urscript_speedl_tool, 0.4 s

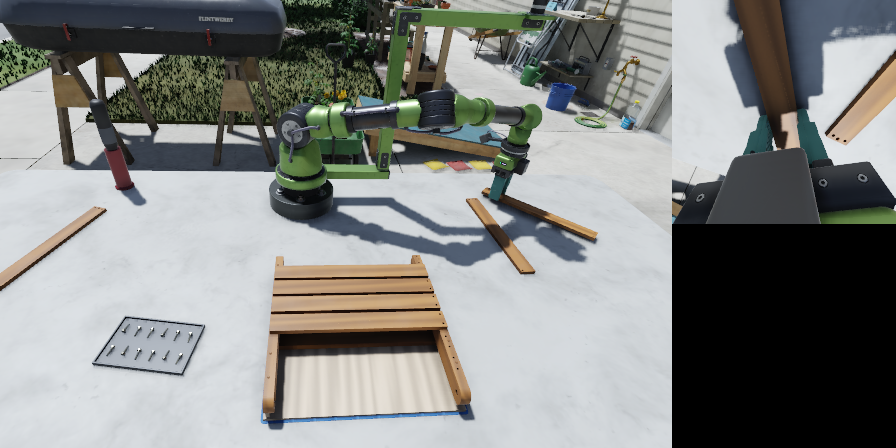R 486 528 890, 0 100 1, -69 0 -73, 32. Camera 551, 3 60 80, 100 -5 0

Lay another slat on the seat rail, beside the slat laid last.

speedl(in_tool([0.058, 0.141, -0.097, 0.00, 0.00, -0.08]), a=5)
rq_move(255)
